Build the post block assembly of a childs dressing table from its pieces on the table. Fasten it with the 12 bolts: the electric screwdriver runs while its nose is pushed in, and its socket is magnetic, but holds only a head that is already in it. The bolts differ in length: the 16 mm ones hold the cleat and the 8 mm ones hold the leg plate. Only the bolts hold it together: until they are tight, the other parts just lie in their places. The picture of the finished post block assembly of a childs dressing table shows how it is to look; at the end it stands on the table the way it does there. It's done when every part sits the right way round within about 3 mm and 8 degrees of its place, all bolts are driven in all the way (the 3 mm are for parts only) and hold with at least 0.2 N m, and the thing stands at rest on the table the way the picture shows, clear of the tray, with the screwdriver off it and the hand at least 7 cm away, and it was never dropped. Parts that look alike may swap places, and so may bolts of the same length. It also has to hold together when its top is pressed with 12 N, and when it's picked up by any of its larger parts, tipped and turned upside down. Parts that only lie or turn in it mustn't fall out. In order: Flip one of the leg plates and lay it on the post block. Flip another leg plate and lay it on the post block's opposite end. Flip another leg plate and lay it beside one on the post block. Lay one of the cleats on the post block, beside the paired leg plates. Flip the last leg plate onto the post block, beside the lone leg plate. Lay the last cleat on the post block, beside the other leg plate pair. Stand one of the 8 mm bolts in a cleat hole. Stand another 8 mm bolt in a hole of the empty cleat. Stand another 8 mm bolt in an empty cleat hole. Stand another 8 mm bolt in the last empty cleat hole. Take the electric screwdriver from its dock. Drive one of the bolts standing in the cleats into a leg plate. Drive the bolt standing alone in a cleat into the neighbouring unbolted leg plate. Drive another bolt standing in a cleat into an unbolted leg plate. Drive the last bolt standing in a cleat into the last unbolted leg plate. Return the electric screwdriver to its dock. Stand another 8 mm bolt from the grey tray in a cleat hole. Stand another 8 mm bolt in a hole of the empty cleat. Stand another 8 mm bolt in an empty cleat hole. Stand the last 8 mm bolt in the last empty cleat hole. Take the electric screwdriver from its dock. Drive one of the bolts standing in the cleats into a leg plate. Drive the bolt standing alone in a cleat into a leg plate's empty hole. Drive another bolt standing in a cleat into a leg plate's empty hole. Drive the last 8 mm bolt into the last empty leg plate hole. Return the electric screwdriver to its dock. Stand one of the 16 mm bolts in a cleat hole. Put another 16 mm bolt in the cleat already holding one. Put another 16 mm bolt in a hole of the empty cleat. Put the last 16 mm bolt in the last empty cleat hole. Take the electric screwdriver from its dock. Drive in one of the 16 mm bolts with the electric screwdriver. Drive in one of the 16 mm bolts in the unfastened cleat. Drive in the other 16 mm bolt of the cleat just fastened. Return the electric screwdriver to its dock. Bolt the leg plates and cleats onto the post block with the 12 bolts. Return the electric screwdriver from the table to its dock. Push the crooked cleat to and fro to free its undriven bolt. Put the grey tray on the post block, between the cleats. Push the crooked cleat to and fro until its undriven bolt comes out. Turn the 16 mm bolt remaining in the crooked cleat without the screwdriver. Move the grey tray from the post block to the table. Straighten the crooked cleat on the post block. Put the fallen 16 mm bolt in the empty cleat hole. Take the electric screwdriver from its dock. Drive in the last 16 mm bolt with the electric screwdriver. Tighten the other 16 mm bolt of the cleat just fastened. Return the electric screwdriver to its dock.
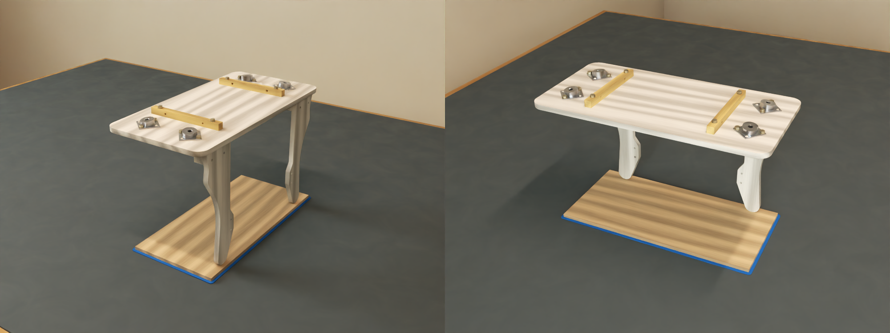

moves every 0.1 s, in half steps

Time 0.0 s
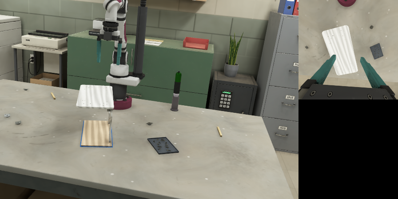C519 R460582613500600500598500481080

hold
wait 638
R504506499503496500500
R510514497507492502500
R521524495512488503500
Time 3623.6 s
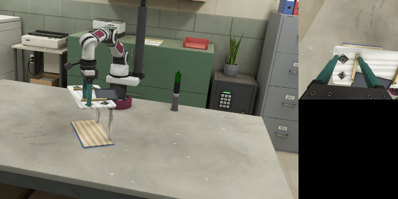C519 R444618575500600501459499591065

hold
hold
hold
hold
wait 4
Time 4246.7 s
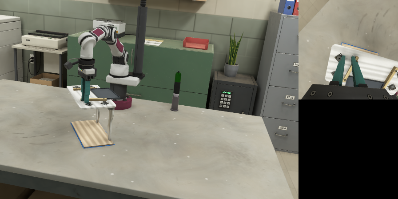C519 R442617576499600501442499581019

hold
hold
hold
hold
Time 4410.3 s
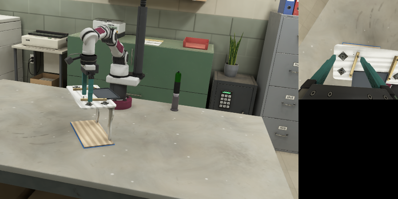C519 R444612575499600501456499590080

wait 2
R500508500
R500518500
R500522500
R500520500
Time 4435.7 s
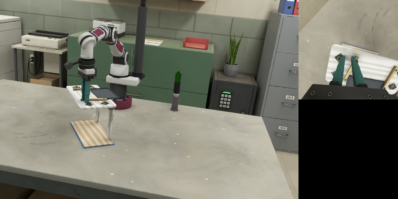C519 R442617576499600501442499582019

hold
hold
hold
hold
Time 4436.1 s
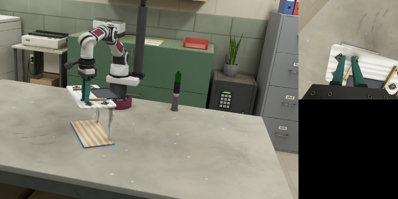C519 R442617576499600501442499582019

hold
hold
hold
hold
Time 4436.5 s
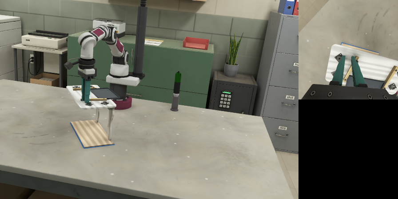C519 R442617576499600501442499582019

hold
hold
hold
hold
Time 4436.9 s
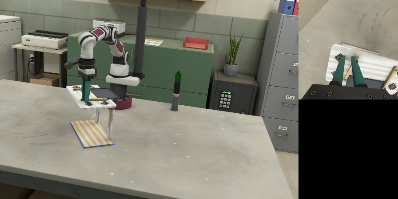C519 R442617576499600501442499582019

hold
hold
hold
hold
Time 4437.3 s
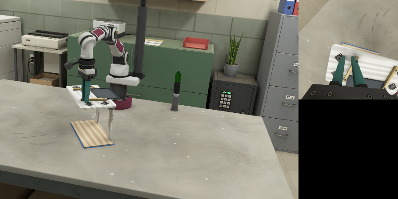C519 R442617576499600501442499582019

hold
hold
hold
hold
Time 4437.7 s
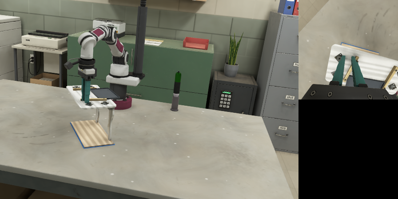C519 R442617576499600501442499582019

hold
hold
hold
hold
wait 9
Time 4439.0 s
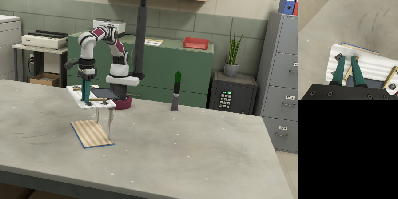C519 R442617576499600501442499582019

hold
hold
hold
hold
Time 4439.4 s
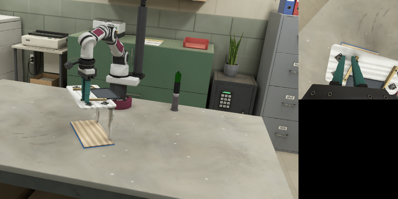C519 R442617576499600501442499582019

hold
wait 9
R498500501500498500490
hold
hold
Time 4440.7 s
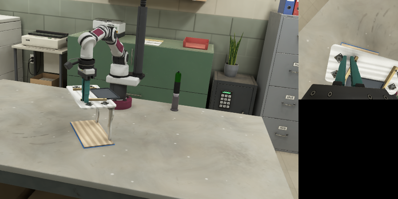C519 R442617577499600501442499581008

R500500500
R499496498
R499488498
R500482500
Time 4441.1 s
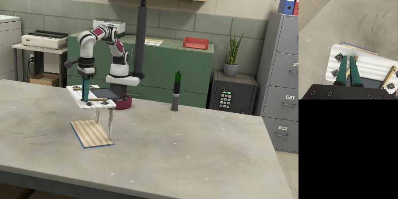C519 R441615576499600501441499581008

R500480500
R500484500500506500500
R500492500500524500500
R504498499500532500500
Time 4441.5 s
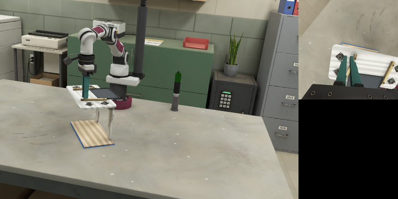C519 R441613576499600501450499587008

R511498494500522500500
R514498492500508500540
R510500493500502500540
R503500498500500500540
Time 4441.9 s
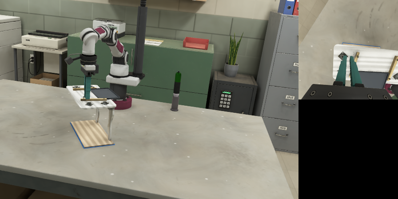C519 R444612575499600501456499590016

R500500500500498500540
R500500500500498500540
R500500500500500500540
R500500500500500500527
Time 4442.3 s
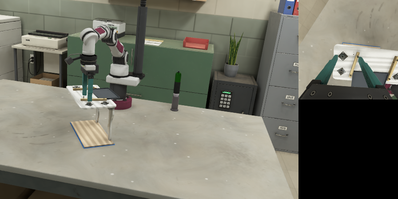C519 R444613575499600501456499590074

hold
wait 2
R500502500
R499512498
R499518498
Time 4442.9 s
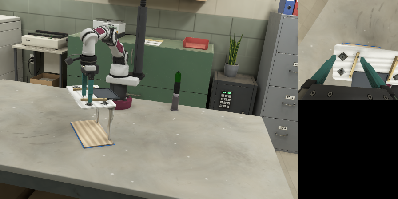C519 R443613575499600501456499590079

R500520500
R500516500
R502512499
R502508499
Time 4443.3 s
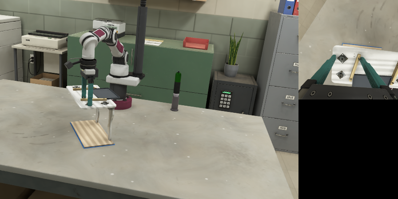C519 R443617575499600501456499590079

hold
hold
R500500500
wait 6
R500502500
hold
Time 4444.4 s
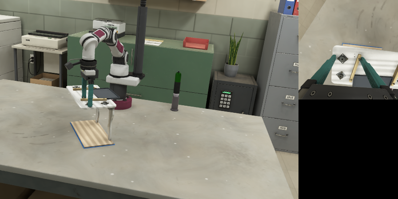C519 R444618575499600501455499590079

hold
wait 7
R500500500500500500492
R498498501
hold
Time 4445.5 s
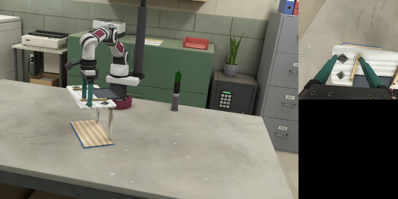C519 R444618575499600501455499590072

hold
R500500500500500500483
R499500498
R498502501
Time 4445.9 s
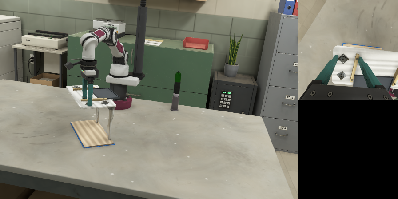C519 R444617575500600500456500590065

R497502500
R499502498
hold
R499500498
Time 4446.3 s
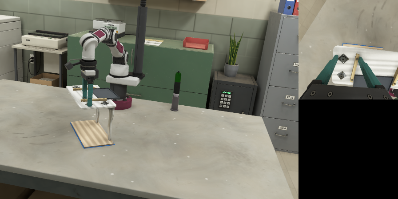C519 R444618574500600501456499590065

hold
hold
hold
hold
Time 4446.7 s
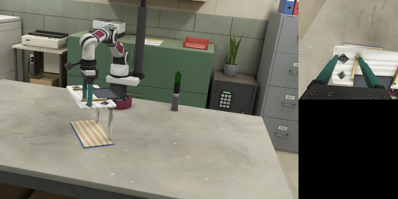C519 R444618574500600501456499590065

hold
hold
hold
hold
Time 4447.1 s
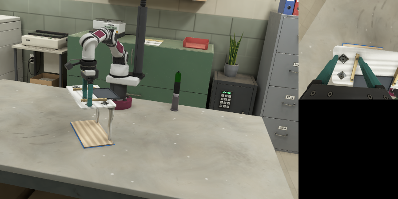C519 R444618574500600501456499590065

hold
hold
R499500498500500500514
R499500498500500500511
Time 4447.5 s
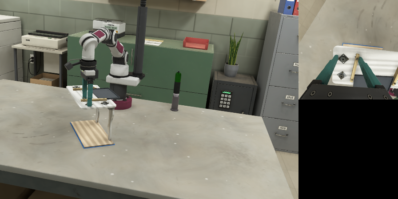C519 R444618574500600501456499590068

hold
hold
hold
R502490499
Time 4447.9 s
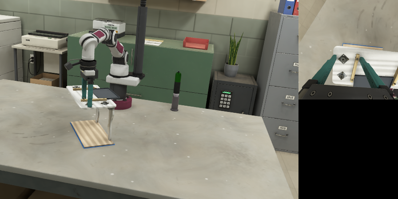C519 R444617574500600501456499590076

R502480499
R501476502
R501478502500506500500
R500486500500544500500
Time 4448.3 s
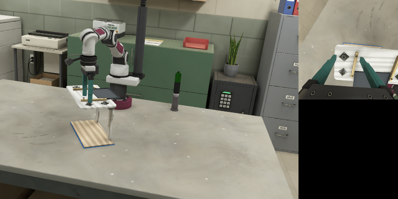C519 R444613574500600501461499592076

R500496500501586502484
R500500500501608502500
R500500500500612500500
R500500500500612500500
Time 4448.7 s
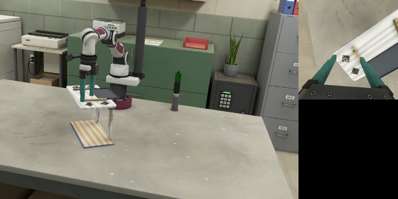C519 R444613574500600501536499593076

R501500504500606500500
R510500530500574500500
R522500561500542500500
R531500579500526500500
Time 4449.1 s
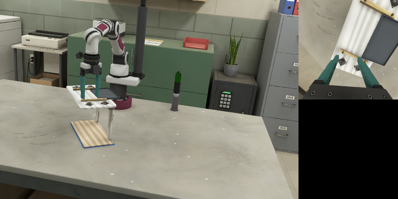C519 R447613582500600500575500566060

R535500581502522499500
R535498584502522499500
R534496587503522500500
R533496588503522500500
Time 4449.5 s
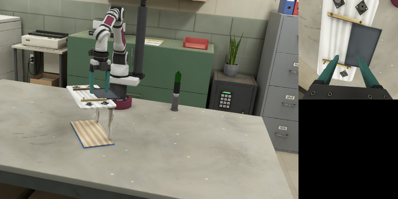C519 R454613600499600499585501553060

R532498586504522499500
R521498559503514498500
R511500524
R502508506503500500500
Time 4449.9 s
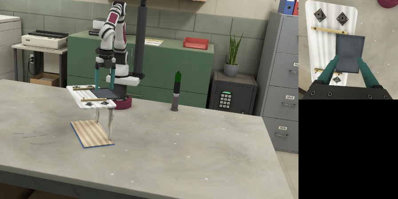C519 R457613610500600500589500546060

R500518500
R500520500
R500516500
R500512500
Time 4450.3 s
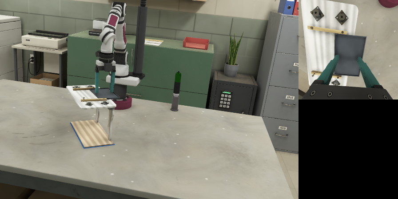C519 R457616610500600500589500546060

R502508499
R502504499
R500502500
hold
hold
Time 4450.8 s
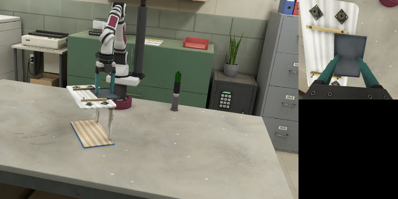C519 R457617610500600500589500546060

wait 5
R501500502
R501500502500500500520
hold
hold
hold
hold
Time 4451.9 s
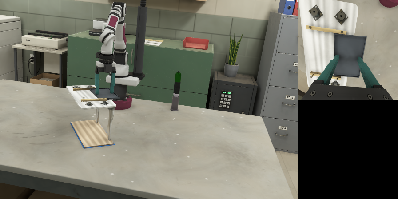C519 R457617610500600500589500546061

hold
hold
hold
hold
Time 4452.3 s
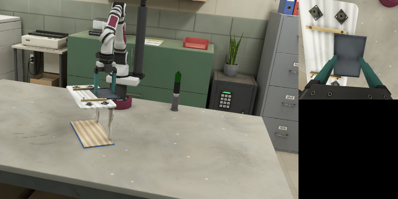C519 R457617610500600500589500546070

hold
hold
hold
hold
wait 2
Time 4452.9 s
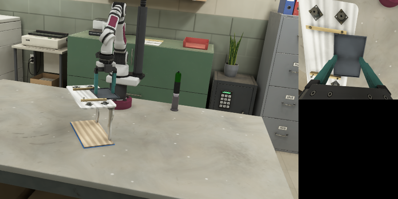C519 R457617610500600500589500546070

hold
hold
hold
hold
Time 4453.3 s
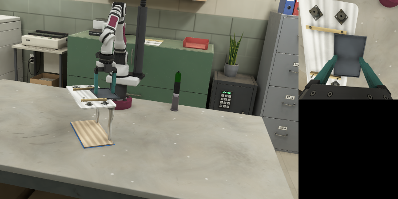C519 R457617610500600500589500546070

hold
hold
hold
hold
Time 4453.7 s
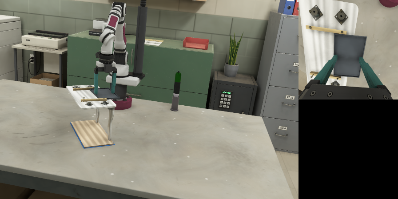C519 R457617610500600500589500546070

hold
hold
hold
hold
